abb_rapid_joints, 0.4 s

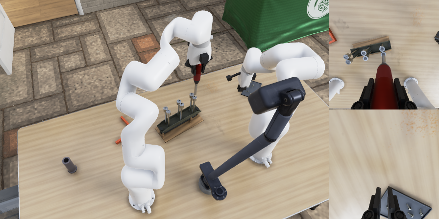R joints -8 2 -7 142 5 37 -91, 452 -430 84, 1 5 -100, 95 -31 0, 12. L joints 27 19 33 65 -10 99 57, 394 -89 411, -1 0 -100, 0 -100 1, 34. Camera -383 346 1256, 57 -19 -80, -35 -94 -2
T_ROB_R: MoveAbsJ [-8.3,1.8,-7.1,141.7,5.2,36.7,-91.4], vmax, fine, tool0;
T_ROB_R: g_MoveTo 11.5;
T_ROB_L: MoveAbsJ [26.9,18.7,33.4,65.5,-9.9,98.9,57.5], vmax, fine, tool0;
T_ROB_L: g_MoveTo 34.0;

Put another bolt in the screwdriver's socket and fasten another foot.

T_ROB_R: MoveAbsJ [-9.0,6.8,-11.7,139.4,-22.8,36.3,-70.5], vmax, fine, tool0;
T_ROB_R: g_MoveTo 11.0;
T_ROB_L: MoveAbsJ [26.9,18.7,33.5,65.3,-10.0,99.0,57.5], vmax, fine, tool0;
T_ROB_L: g_MoveTo 0.0;
